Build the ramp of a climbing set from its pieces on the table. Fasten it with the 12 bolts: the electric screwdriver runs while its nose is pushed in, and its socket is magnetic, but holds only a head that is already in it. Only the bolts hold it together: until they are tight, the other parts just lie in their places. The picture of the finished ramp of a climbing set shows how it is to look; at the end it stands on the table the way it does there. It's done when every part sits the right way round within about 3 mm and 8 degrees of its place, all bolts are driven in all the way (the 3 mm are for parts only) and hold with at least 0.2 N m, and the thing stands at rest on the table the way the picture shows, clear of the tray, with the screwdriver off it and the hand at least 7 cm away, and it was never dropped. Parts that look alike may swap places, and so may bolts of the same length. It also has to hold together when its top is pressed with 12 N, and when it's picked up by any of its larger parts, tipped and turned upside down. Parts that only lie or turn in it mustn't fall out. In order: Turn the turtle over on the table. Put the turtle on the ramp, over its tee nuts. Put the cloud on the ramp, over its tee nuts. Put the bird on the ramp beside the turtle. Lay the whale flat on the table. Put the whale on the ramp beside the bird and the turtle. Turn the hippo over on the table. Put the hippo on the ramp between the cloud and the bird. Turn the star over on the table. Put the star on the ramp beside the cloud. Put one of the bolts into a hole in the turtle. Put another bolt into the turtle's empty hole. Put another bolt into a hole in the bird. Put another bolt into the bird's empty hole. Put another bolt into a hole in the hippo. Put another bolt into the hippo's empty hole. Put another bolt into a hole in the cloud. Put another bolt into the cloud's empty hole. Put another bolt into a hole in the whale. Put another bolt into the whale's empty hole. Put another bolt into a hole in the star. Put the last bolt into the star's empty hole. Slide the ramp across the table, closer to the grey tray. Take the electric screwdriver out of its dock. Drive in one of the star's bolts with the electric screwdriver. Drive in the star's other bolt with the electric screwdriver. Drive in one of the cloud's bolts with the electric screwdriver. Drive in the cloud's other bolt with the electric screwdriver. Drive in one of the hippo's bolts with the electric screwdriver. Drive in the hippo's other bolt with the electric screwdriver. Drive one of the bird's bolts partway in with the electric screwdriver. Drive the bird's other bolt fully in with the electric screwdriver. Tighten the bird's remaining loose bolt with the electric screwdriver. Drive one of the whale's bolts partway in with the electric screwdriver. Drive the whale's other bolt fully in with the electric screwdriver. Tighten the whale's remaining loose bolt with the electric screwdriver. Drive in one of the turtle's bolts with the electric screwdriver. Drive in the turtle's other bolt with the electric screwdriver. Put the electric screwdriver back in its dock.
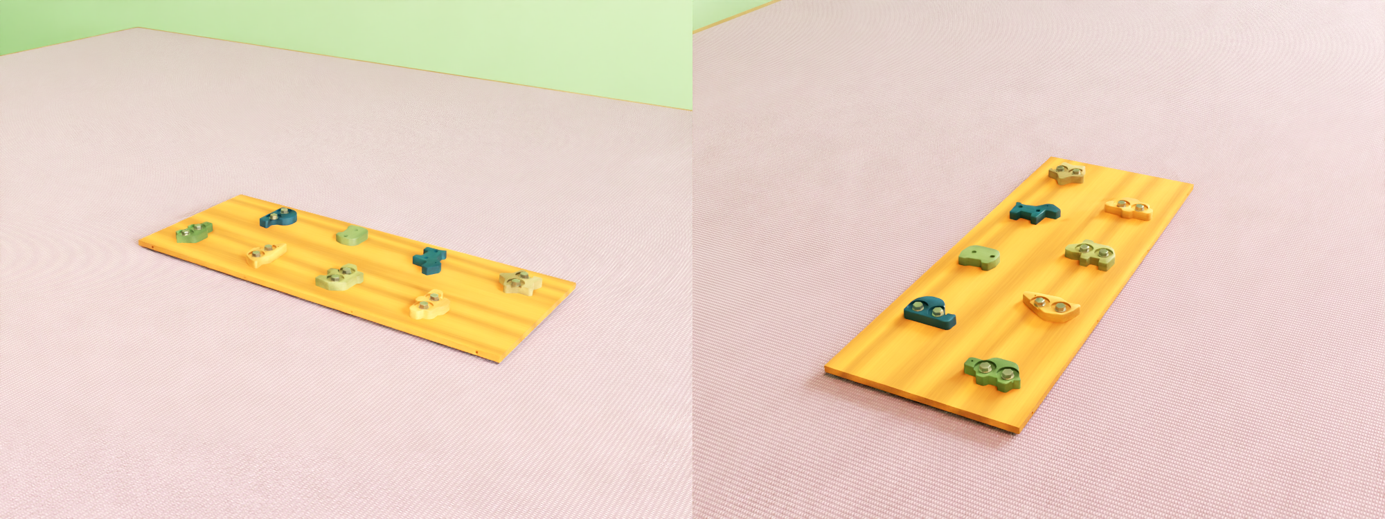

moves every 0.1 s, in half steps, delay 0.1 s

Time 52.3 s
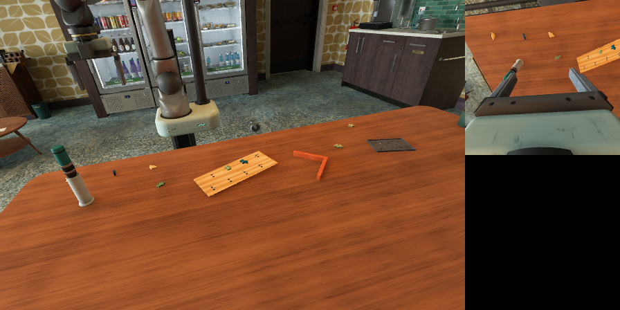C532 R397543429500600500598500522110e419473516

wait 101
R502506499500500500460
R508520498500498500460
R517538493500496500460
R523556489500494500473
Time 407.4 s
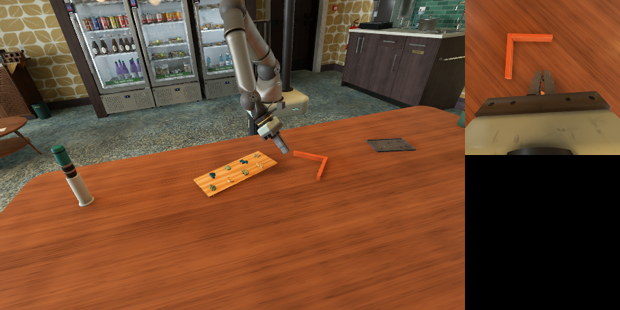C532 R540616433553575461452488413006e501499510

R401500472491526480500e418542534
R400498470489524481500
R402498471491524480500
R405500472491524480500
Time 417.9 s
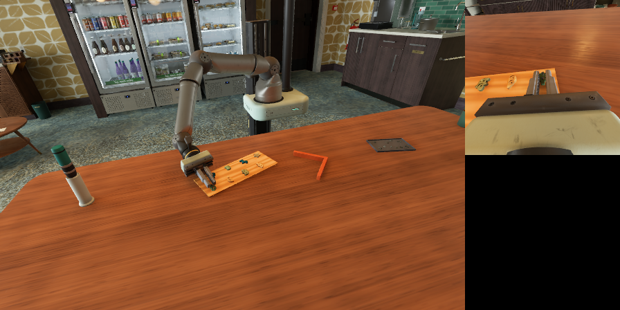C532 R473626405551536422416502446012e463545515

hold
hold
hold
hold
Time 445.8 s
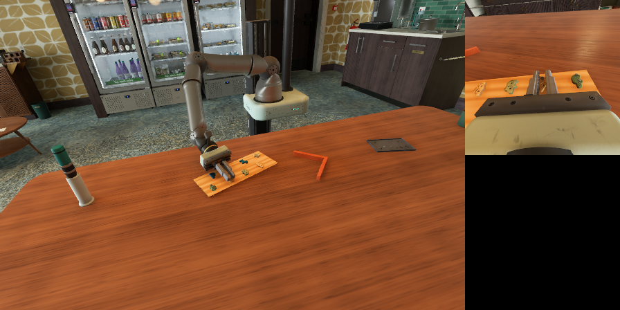C532 R490626412552535422416502445012e456548527

R496486505501500502500
R496474509506500506500
R496460514517498513500
R508456518521490527503
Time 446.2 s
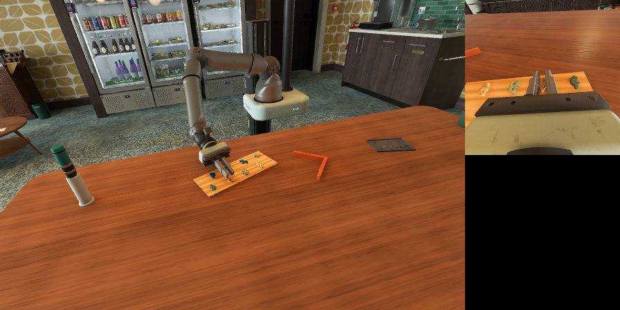C532 R489623413551537422416501445012e457543528

R543466526503470549500
R577484534487450561497
R592496535477440564500
R597500532473434564500
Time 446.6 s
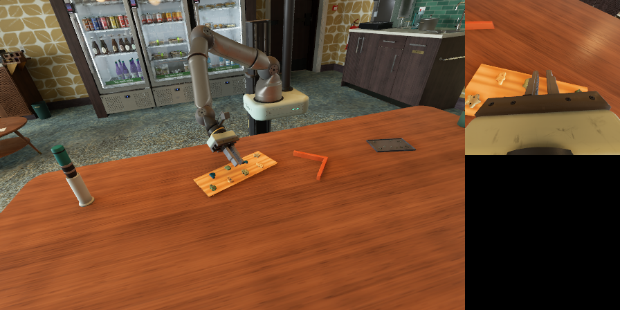C532 R501616420551558436439471426015e467523524

R593502532472430560500
R594502531473426557505
R597502532471424554500
R600502532469422550500
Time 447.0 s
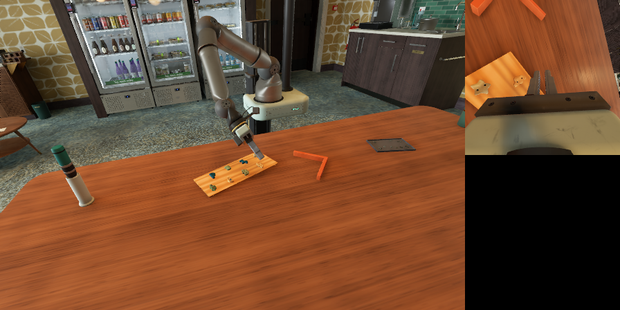C532 R519617426553567448495441419010e474515521

R596502534468420549500
R595502535469416546500
R595502535470414543500
R596502534470412540500
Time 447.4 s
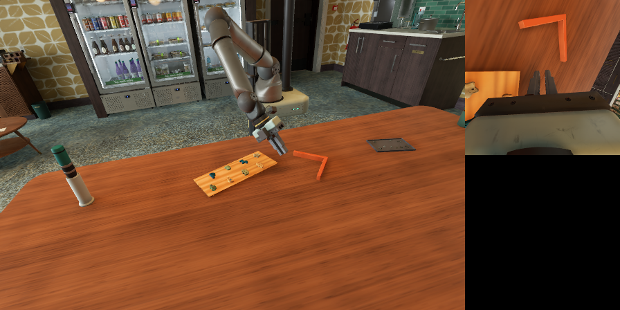C532 R543617435553578465567437461010e485508514

R594500534471412538500
R593500532469410534500
R593502532470408531500
R594504531473408529500e564494467
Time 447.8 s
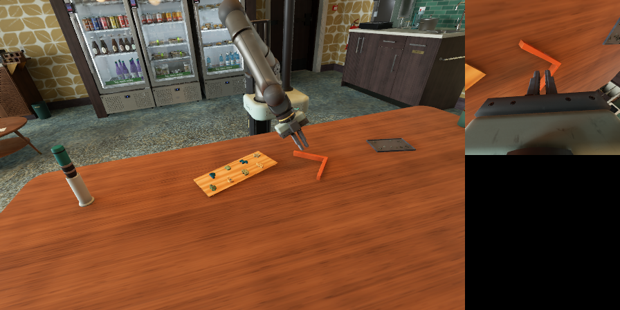C532 R564617442548586481586459531010e500502506

R593502529474406527500
R593500529475406524500
R594500531475404521500
R594502531476404519500
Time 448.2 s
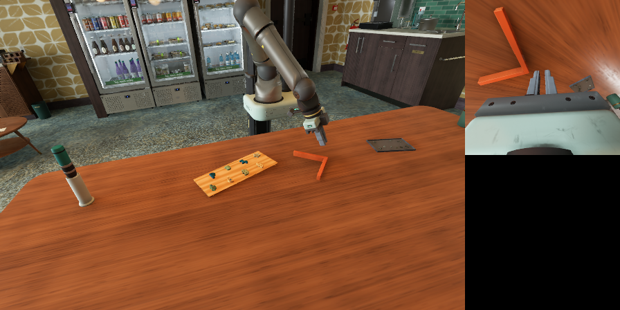C532 R585618449539592495546486587010e514501499

R591502533478404518500
R593500532480402517500
R592502530483402515500
R592502527485402514500
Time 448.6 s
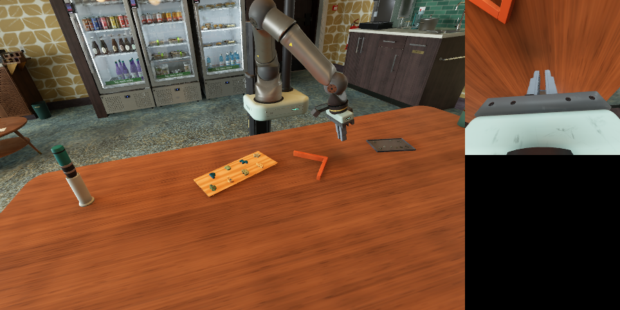C532 R605618456526596504473503596010e528504492

R592502530485400514500
R589502534486400512500
R591502533490400510500
R592504530492404509500
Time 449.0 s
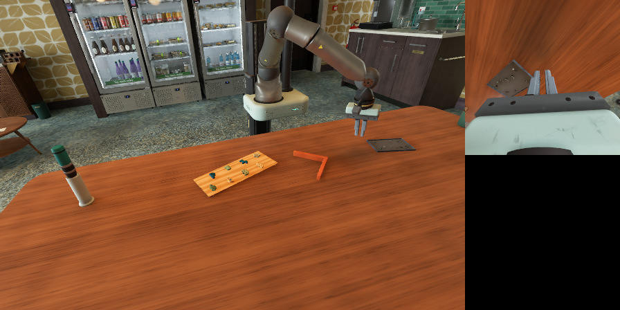C532 R625618463511599508414505550010e543512484

R586510529494410510500
R571518526498426508500
R541530515498456504500
R515532505498482501500e519528489
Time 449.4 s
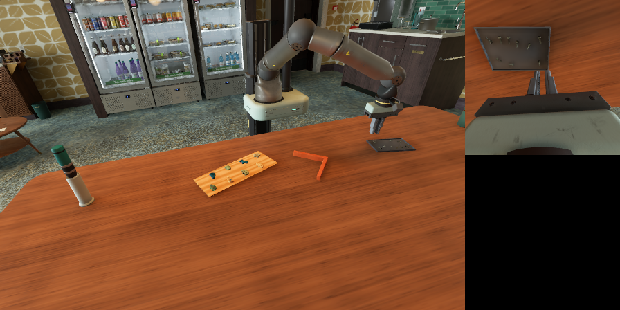C532 R642622468499600509400500491010e561523479

R503520501
hold
hold
hold
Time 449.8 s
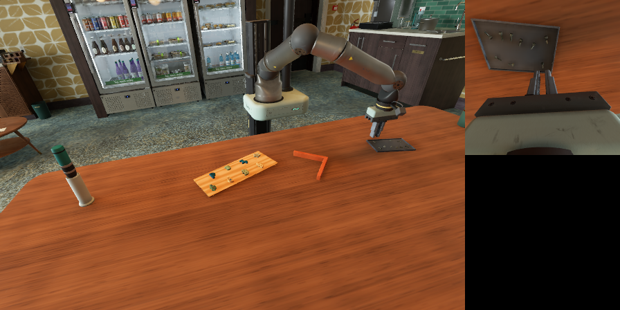C532 R643625469498600508401499486010e564527478

hold
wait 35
R502506492
R502516480
R502520476
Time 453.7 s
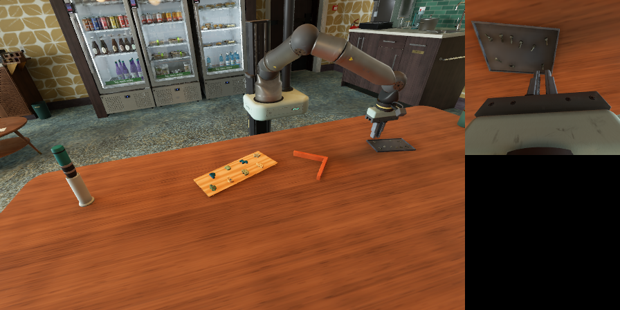C532 R643626467498600508401499487010e564527478

R501518478
R502516487
R500514496
R500510500
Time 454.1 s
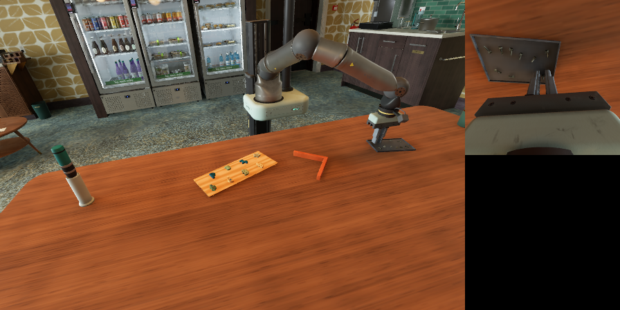C532 R644630464498600508401499487010e565531476

R498506501
R498504501
hold
hold
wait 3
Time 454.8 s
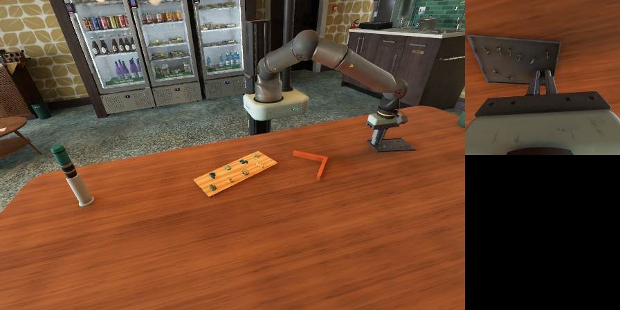C532 R643631464498600508401500487010e565532476

hold
hold
R500502500500500500497
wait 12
R500498500500500500497
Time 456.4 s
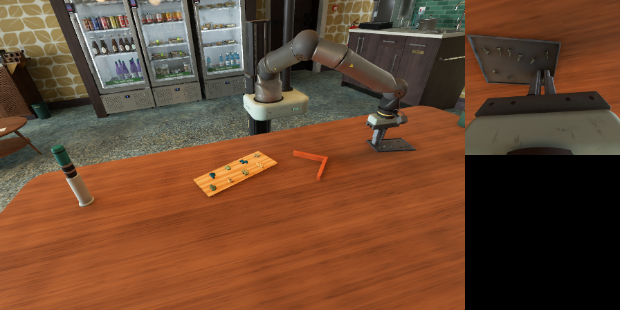C532 R643631464499600508401500487007e565532476

R498486501
R498468501
R500454500
R491450496502512499500
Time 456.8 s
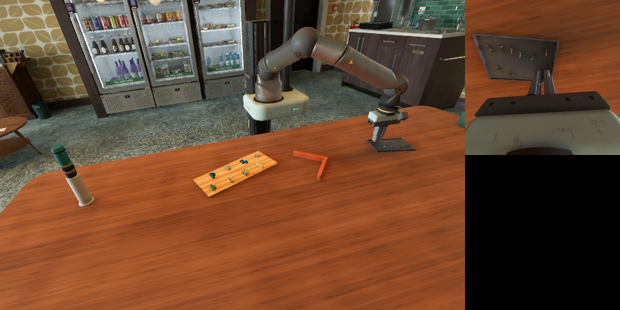C532 R643626464499600508401500487006e564530477

R459460489501546495500
R432474482503576489500e420450514
R417486477505592488500
R414494476509598488500
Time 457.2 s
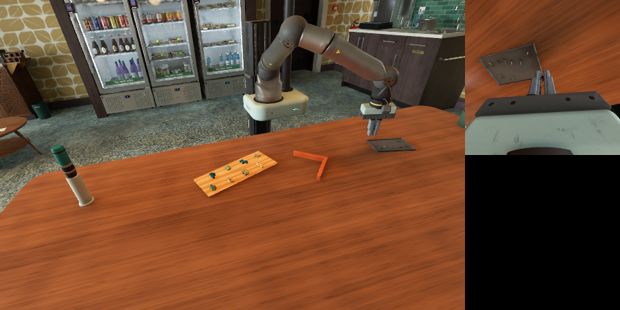C532 R633619461508599508404505527006e554520480

R414496476511598487500
R415498478513598486500
R416498479517598485500e429464532
R416498479519596484500
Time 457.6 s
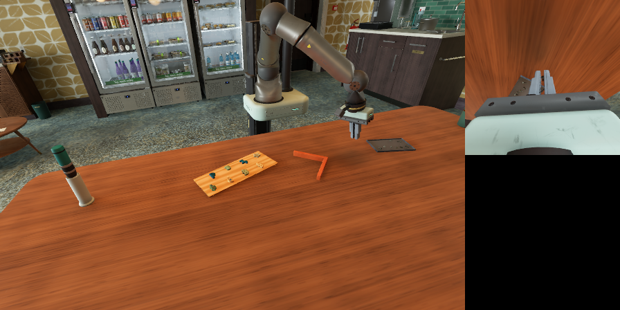C532 R614618456523597505450508586006e537509486

R416498479520596483500
R416496482521596481500
R415494480523594480500
R414494479525594479500
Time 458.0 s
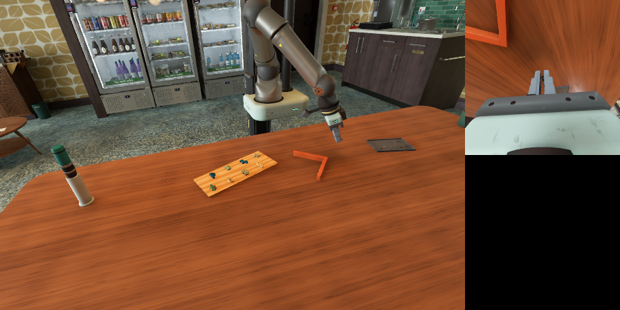C532 R595617451538593497522494597006e523503494

R414498476528592477500
R414502476529590474500
R415502478530590471500
R416500479530590469500
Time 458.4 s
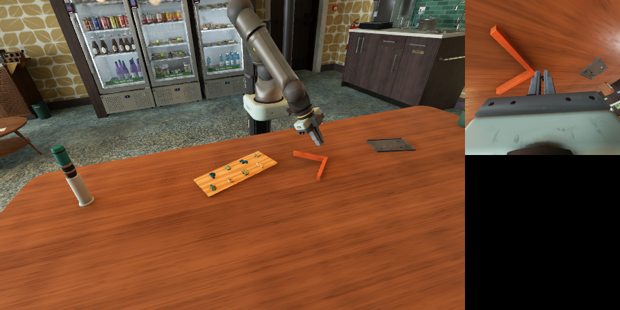C532 R576617446548586485576467556006e508502502

R415500478532588468500
R415498478533586465500
R416498479532586460500
R415498480533584458500
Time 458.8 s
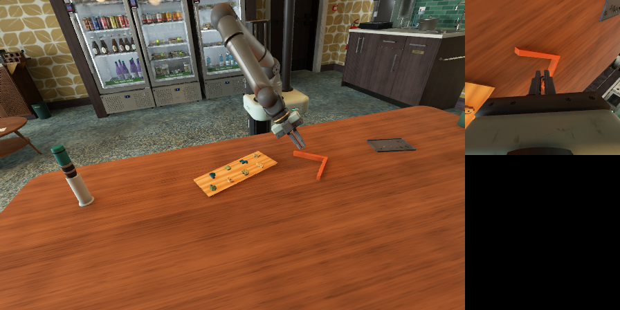C532 R557617441555578470579440488006e491505510

R412498480534582455500
R411496478532580451500
R410496476533578449500
R410496476533574446500
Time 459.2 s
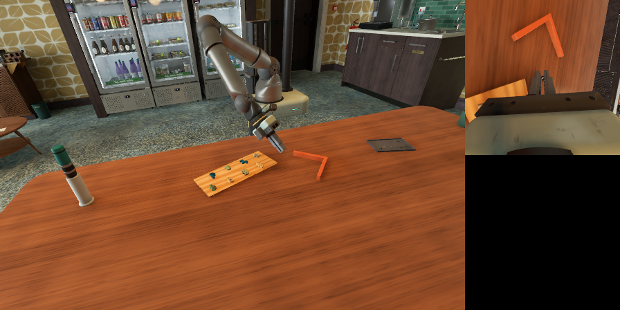C532 R537616437557568453529430434006e475514521

R408498477531572442500
R405498476531572438500
R404494475531570434500
R404496475528564433500e462550545
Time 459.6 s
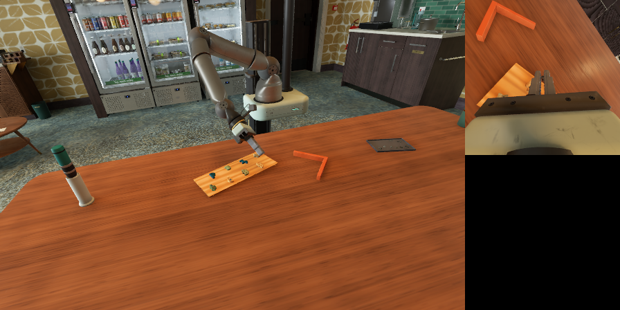C532 R517615431555556438458453422006e463524533

R411500478524554438500
R423506480517544446500
R442518483506528459500
R454526488498514473500
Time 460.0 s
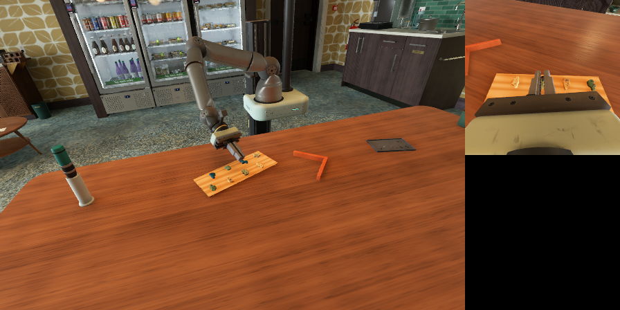C532 R501615427551545427421490439006e456533540

R467528491492506486500
R479524496492502493500
R488514500
R497504499
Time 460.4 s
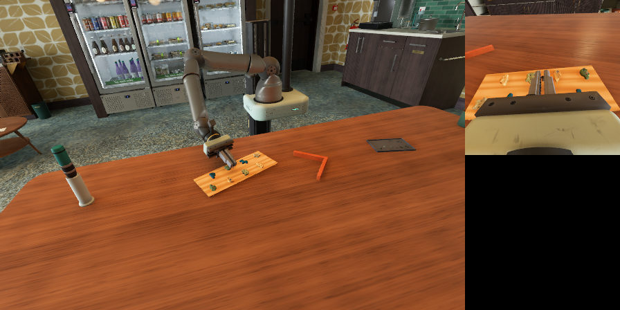C532 R492621425552534422417500445006e452545542

hold
hold
hold
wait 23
R498502492
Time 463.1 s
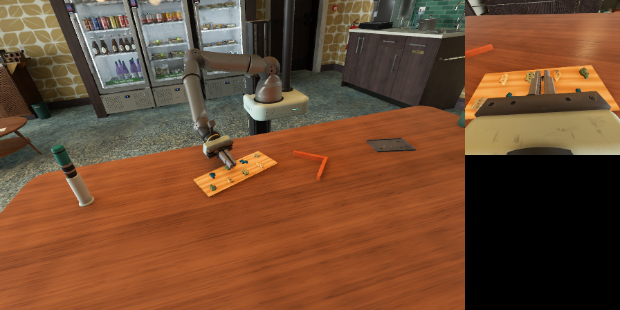C532 R492621425552535422417500445006e452546542

R491502480
R488504472
R486504469
R486504471
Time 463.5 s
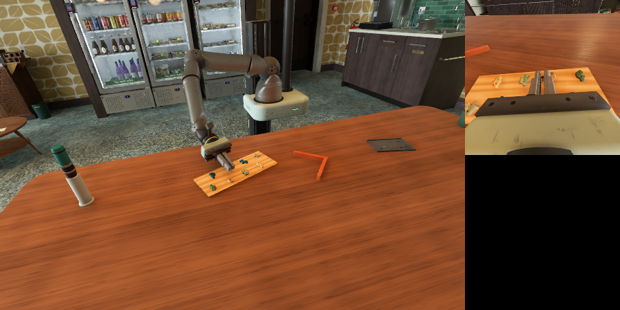C532 R490622420552535422417500445006e453546538

R487506473
R492510482
R497512490
R500508496
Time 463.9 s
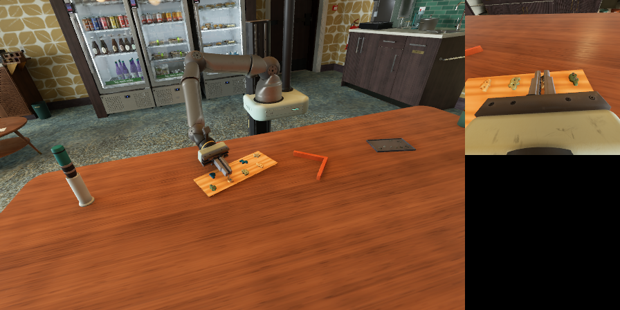C532 R488624415552535422417500445006e454547532

hold
R500502500
hold
hold
hold
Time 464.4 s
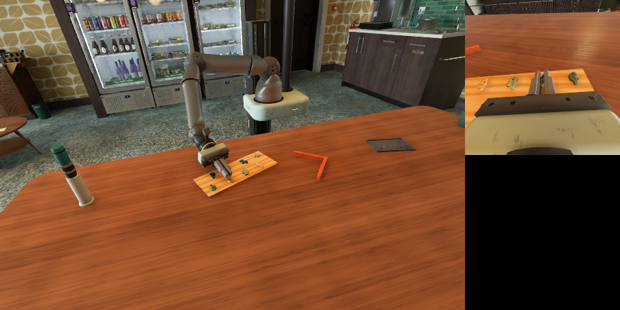C532 R488625415552535422417500445006e454548532

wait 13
R500500500499500503500
R500500500500498507500
R500502500
R500506500
hold
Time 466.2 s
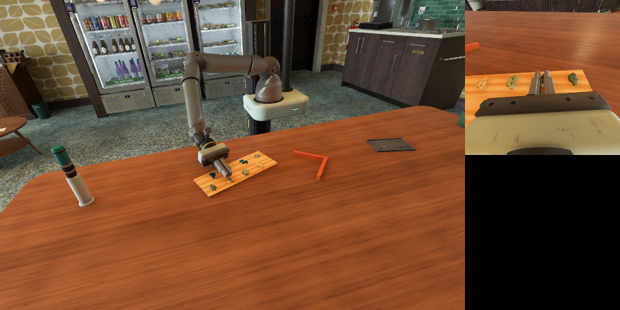C532 R488625415551536422417497444006e454547531

R500506500
hold
hold
hold
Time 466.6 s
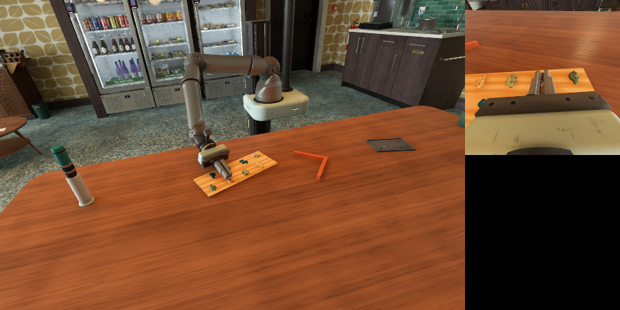C532 R488626415551536422417497444006e454549531

hold
hold
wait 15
R501502502
hold
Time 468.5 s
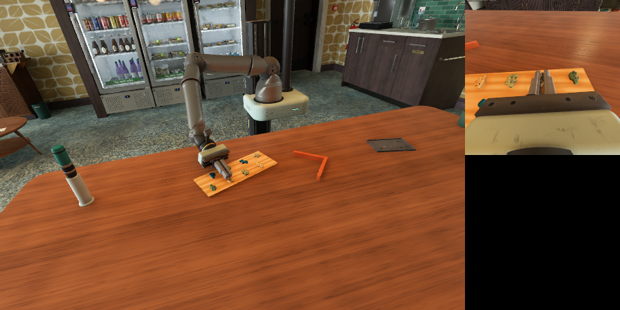C532 R488626415551536422417497444006e454548531

hold
hold
hold
hold
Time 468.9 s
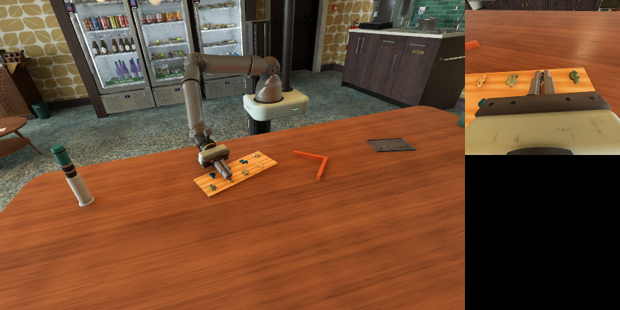C532 R488626415551536422417497444006e454549531

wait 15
R500502500500500500506
hold
hold
hold
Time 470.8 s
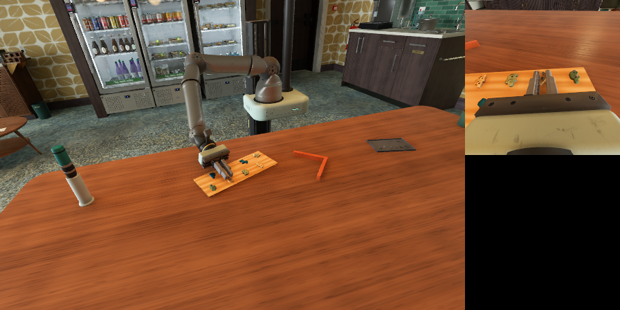C532 R488626415551536422417497444012e454549531

hold
hold
hold
hold
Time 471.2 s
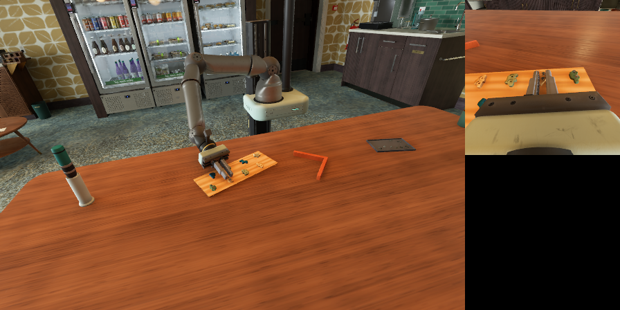C532 R488626415551536422417497444012e454549531

hold
hold
hold
hold
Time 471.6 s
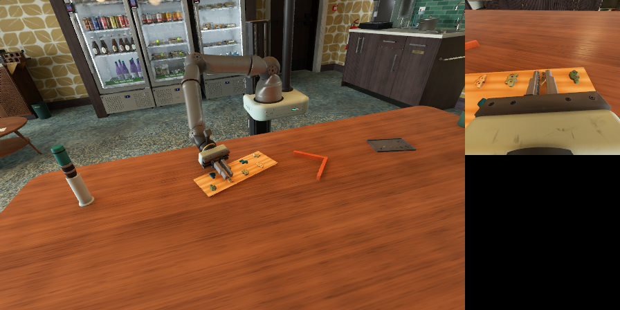C532 R488626415551536422417497444012e454549531

hold
hold
hold
hold
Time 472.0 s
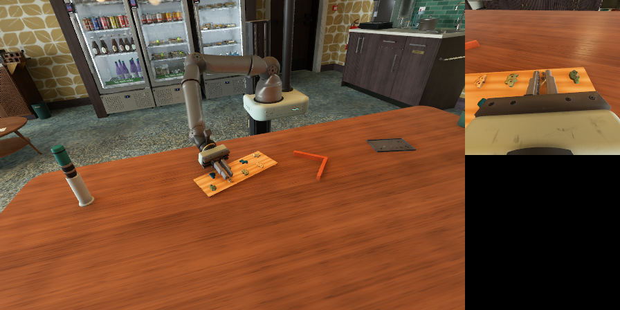C532 R488626415551536422417497444012e454549531

hold
hold
hold
hold
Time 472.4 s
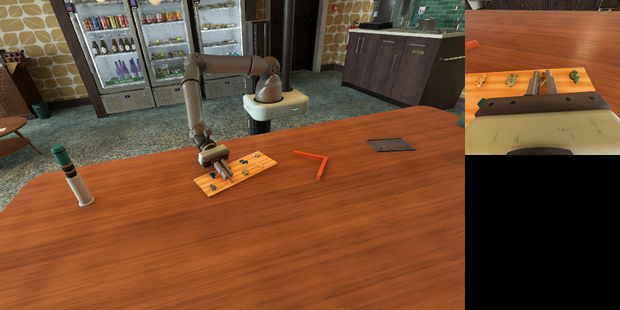C532 R488626415551536422417497444012e454549531

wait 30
R499496503
R497486506501500502500
R494472510507500505500
R498458513518498515500
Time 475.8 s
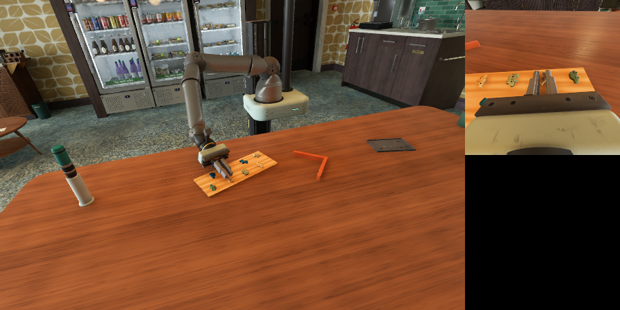C532 R488625416551537422417497444012e454547532

R516454516519488528503
R551468521506470545500
R581488524492454553495e538440482
R597498524483446554500
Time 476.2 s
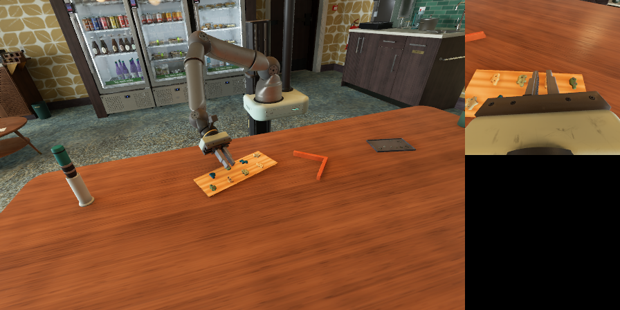C532 R492617420549554431426485435015e464526528

R599502523479440551500
R599502523478438550500
R597502524477436548500
R596500525476434546500
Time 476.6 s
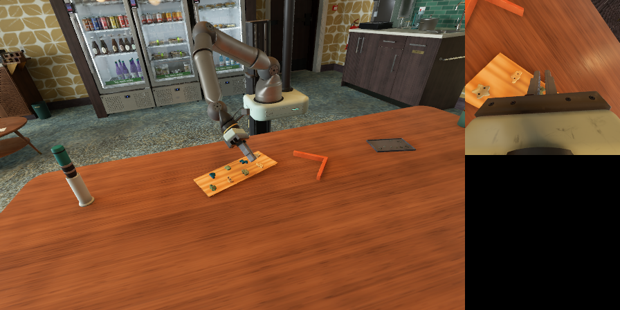C532 R514617425552565445473451417010e470518523

R597500524477432544500
R600502525476430542500
R602502524476428539500
R601502522475426537500
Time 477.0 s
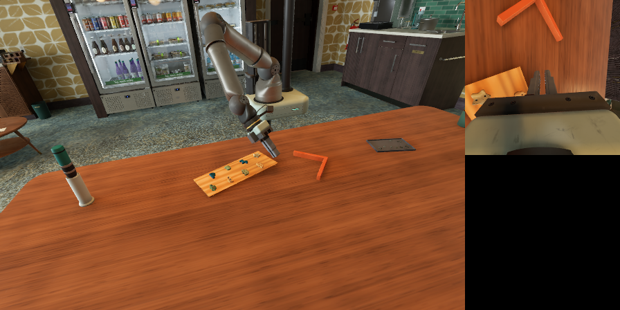C532 R536617431553574459534437430010e481511515

R600500525474424536500
R597498524475422533500
R597498524476420530500
R597500524475420528500
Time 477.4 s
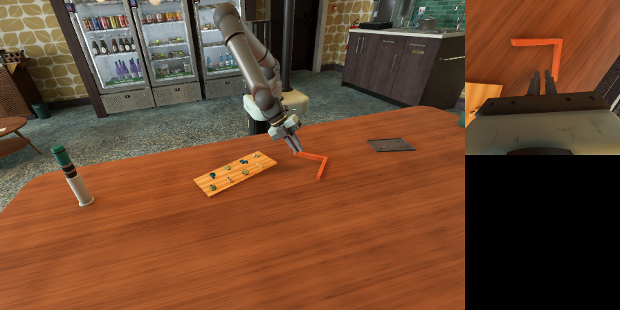C532 R558617436551582475579444477010e496505506

R597500524474420527500
R599502523476418526500
R599502523478416522500
R600500525479416519500
